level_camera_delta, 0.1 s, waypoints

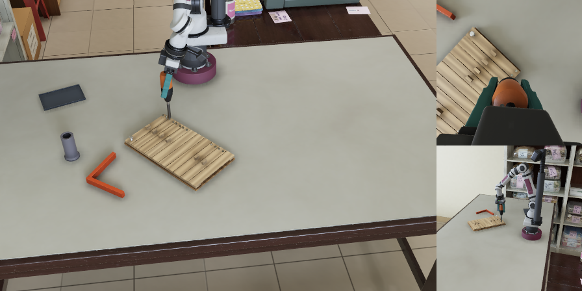R -175 985 1342, -28 96 1, 5 0 100, 37. Camera 1130, 0 67 74, 100 1 0

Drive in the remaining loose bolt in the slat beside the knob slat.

R501499499501501501490
